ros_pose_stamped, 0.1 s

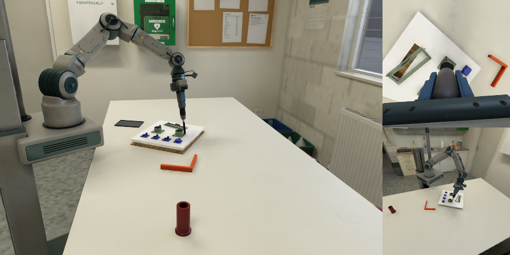R 612 -76 177, -7 -30 -95, -27 -91 30, 34. Base. Camera -253 -1186 569, 60 72 -34, 77 -64 2
pose: {position: {x: 0.6115, y: -0.0758, z: 0.1767}, orientation: {x: 0.978, y: -0.139, z: -0.014, w: 0.154}}
gripper: {position: 0.0340}
base: {forward: 0.0000, left: 0.0000, turn_left: 0.000}

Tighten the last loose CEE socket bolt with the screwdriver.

pose: {position: {x: 0.6153, y: -0.0654, z: 0.1732}, orientation: {x: 0.971, y: -0.138, z: -0.019, w: 0.192}}
gripper: {position: 0.0244}
